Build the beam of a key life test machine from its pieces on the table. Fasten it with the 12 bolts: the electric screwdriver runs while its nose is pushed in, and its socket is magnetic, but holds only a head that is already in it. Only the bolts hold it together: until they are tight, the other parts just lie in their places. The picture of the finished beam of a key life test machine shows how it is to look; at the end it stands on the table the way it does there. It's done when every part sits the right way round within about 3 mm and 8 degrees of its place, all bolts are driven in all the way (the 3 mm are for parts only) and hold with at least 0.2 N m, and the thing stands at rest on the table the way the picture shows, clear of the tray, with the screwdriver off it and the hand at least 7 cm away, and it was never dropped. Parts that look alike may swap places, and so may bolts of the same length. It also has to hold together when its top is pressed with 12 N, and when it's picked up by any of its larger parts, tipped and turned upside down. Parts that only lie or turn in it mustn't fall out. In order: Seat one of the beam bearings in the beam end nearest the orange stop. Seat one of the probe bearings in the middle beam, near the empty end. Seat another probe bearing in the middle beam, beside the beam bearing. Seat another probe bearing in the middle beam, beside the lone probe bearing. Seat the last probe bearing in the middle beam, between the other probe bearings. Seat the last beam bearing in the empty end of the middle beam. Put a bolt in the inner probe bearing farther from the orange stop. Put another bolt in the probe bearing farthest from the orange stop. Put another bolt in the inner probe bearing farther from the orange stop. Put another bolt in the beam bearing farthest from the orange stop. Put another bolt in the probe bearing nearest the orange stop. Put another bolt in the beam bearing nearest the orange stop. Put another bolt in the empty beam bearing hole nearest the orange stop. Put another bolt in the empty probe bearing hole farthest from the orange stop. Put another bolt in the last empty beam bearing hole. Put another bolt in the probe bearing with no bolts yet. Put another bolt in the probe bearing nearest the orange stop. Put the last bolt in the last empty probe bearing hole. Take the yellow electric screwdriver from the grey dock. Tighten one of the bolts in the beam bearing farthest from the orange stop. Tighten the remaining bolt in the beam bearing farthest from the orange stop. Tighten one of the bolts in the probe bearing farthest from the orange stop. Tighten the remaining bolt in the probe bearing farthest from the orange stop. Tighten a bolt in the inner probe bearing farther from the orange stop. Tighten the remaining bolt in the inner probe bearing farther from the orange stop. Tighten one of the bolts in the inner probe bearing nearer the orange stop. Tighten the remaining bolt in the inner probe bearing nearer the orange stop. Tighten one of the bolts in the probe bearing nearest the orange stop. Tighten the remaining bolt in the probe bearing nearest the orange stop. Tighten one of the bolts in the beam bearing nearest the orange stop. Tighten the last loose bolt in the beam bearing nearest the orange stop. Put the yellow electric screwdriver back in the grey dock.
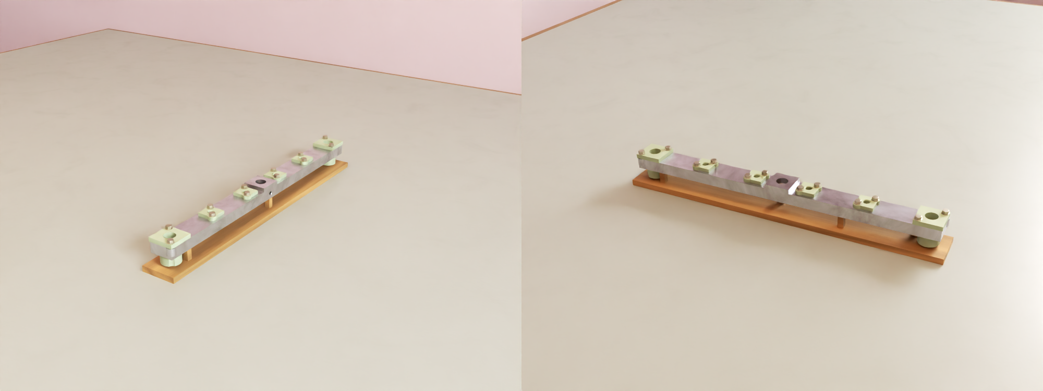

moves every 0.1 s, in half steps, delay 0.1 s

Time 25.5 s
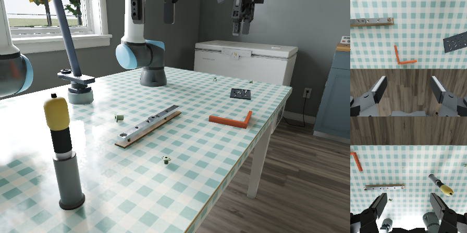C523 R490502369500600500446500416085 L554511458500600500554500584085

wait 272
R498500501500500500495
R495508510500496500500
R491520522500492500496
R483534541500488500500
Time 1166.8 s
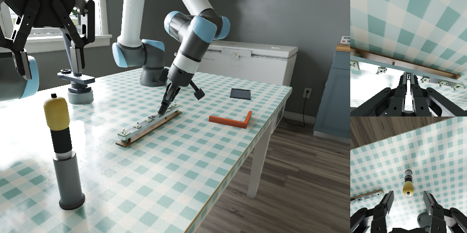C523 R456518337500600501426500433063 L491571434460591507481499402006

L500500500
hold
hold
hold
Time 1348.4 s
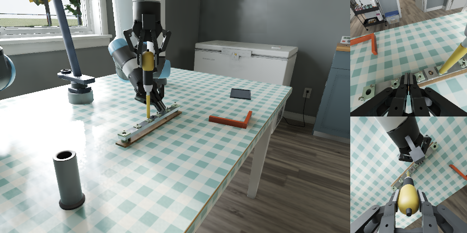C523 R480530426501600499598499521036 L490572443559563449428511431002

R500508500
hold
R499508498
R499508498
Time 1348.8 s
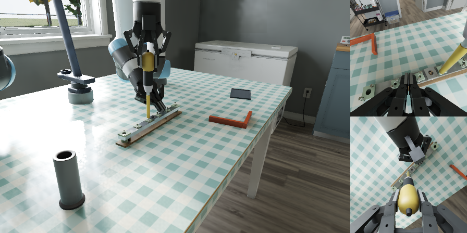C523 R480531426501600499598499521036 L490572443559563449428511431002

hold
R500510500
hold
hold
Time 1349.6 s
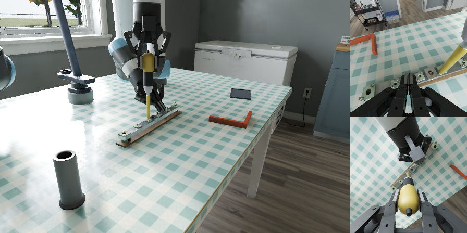C523 R480531426501600499598500521036 L490572443559563449428511431002

hold
hold
hold
hold
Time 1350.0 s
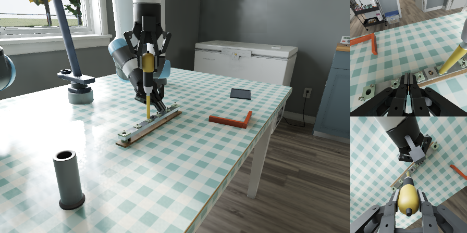C523 R480531426501600499598500521036 L490572443559563449428511431002

hold
R499510498
hold
hold
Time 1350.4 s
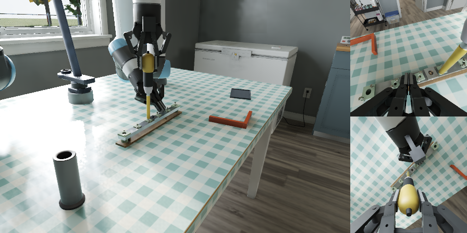C523 R480532426501600499598499521036 L490572443559563449428511431002

hold
hold
R500510500
hold
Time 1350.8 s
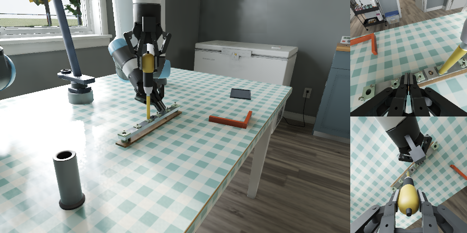C523 R480532426501600499598500521036 L490572443559563449428511431002

hold
hold
hold
hold
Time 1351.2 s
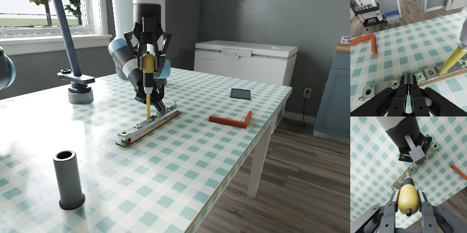C523 R480532426500600499598500521036 L490572443559563449428511431002

R499510498
hold
hold
hold
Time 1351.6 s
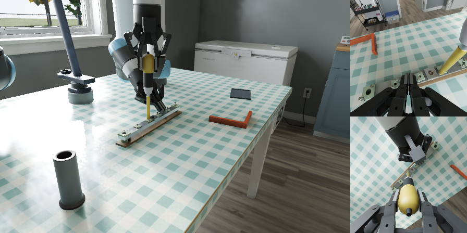C523 R480532426501600499598500521036 L490572443559563449428511431002

hold
hold
hold
hold
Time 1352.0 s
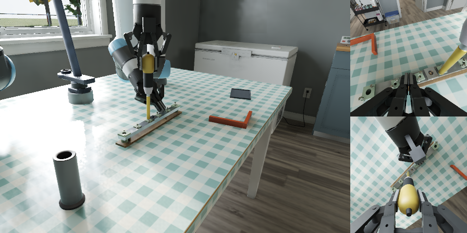C523 R480532426501600499598500521036 L490572443559563449428511431002

R499510498
hold
hold
hold
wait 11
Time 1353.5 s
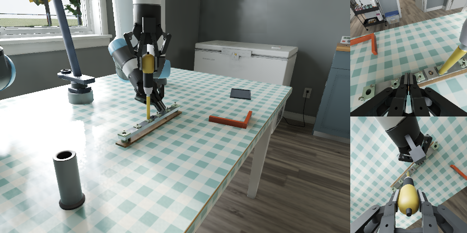C523 R480532426501600499598500521036 L490572443559563449428511431002

hold
hold
hold
hold
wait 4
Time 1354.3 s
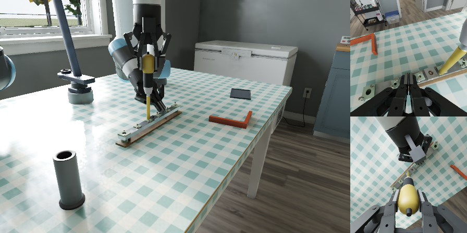C523 R480532426501600499598500521036 L490572443559563449428511431002

hold
hold
hold
hold
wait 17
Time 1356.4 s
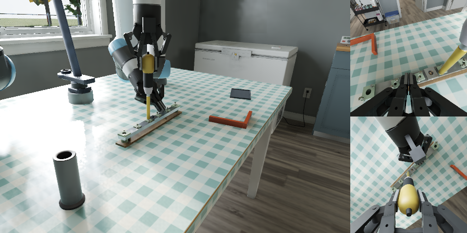C523 R480532426501600499598500521036 L490572443559563449428511431002

hold
hold
hold
hold
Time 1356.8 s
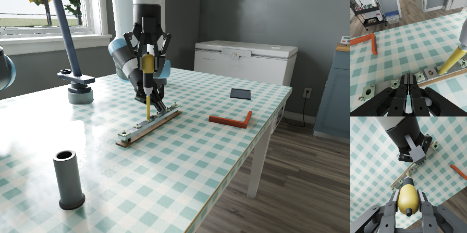C523 R480532426501600499598500521036 L490572443559563449428511431002

hold
hold
hold
hold
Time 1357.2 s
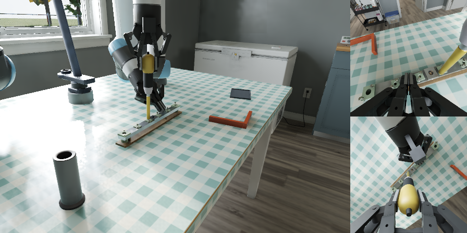C523 R480532426501600499598500521036 L490572443559563449428511431002

hold
hold
hold
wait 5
R500508500
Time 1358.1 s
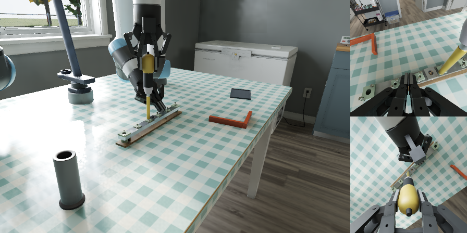C523 R480532426501600499598500521036 L490572443559563449428511431002

R499506498
R499502498
R500494500
R500488500
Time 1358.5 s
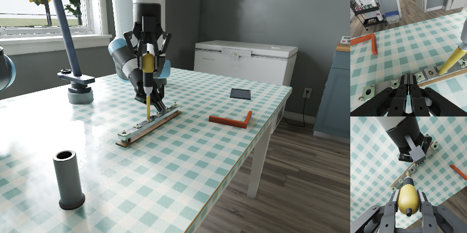C523 R480531426501600499598500521036 L490572443559563449428511431002

R498480501
R500472500
R500480500 L503506498
R500490500 L502500499
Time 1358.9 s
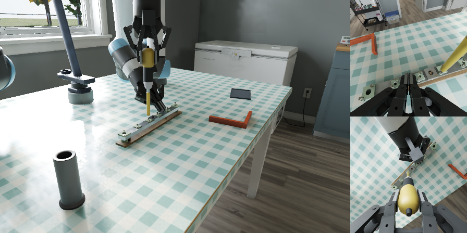C523 R480527426501600498598499521036 L490572443559563449428511431002

L499490503
R501498502 L492480510
R506498506 L478476521
R515498512 L465480527
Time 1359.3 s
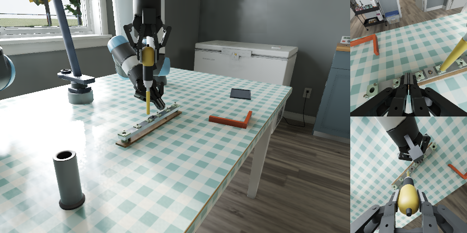C523 R480527427501600498598500521036 L488570444559563450428512431002

R527498523 L455484514500496500500
R534500531 L451488493500492500500
R529504527 L452494464502486499500
R516506518 L453498440503480501500
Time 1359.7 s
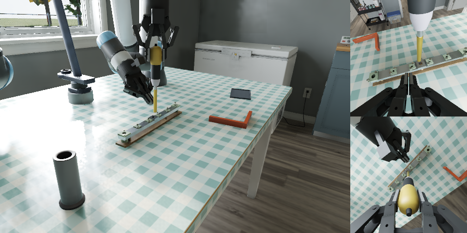C523 R486527432500600498598500521036 L478566445561563452431512428002

R507506507501498497500 L455498432501478502500
R501502502 L459500434500480500500
L473502439500482500500
L495506447499486503500
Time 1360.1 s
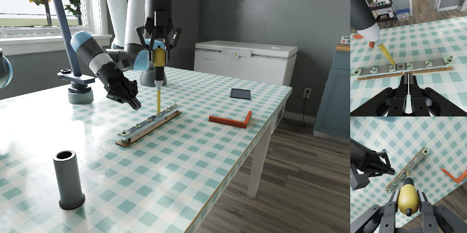C523 R488528434502600498598499522036 L469566430568563463444513418002

L516510454499492503500
L530514462
L531512471500500500500
L525510480
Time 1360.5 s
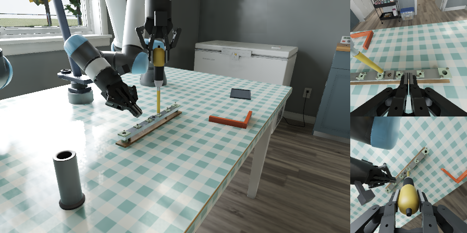C523 R488528434502600498598499522036 L473569421570564468449512415002

L512504490
hold
hold
hold
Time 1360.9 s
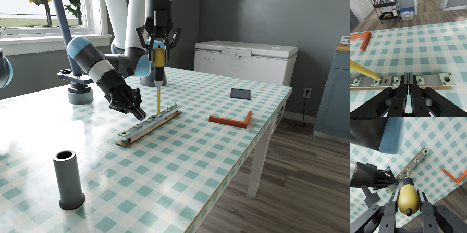C523 R488528433502600498598499522036 L475570419570564467449512415002

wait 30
L501502502
L501504502
L501504502
L500504500
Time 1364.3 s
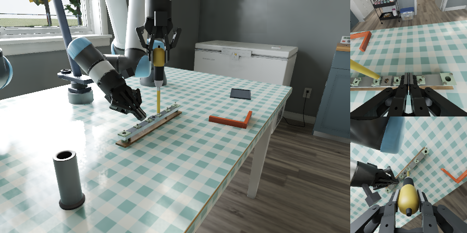C523 R488528434502600498598499522036 L475570419570564467449512415002

L500506500
L502508499
L502506499
L500506500
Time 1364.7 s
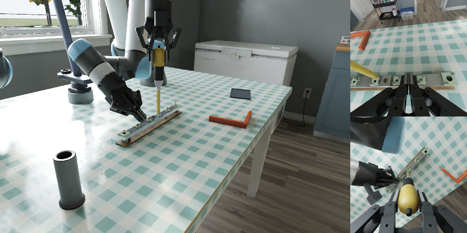C523 R488528434502600498598499522036 L476572419570564467449512415002

L500506500
L500506500
L500500500
hold
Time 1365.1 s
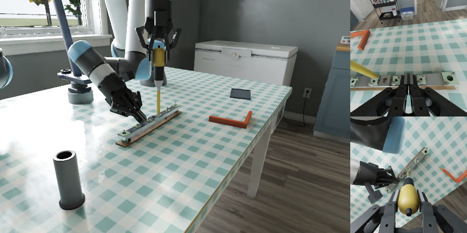C523 R488528434502600498598499522036 L476572419570564467449512415002

hold
hold
hold
hold
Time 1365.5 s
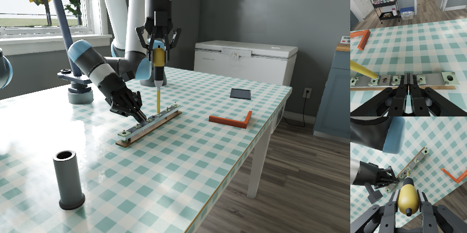C523 R488528434502600498598499522036 L476572419570564467449512415002

hold
L502502499
hold
L502506499
